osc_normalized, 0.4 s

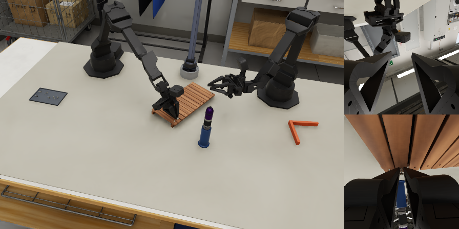R 383 4 36, 26 54 -80, -87 50 5, 6. L 333 134 196, 34 -94 1, 91 33 26, 36. Camera 1261 138 887, -72 -12 -69, -21 98 4

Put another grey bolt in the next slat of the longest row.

[-0.012, 0.011, 0.001, 0.006, 0.002, 0.008, 0.36, 0.000, 0.000, 0.000, 0.000, 0.000, 0.000, -0.08]
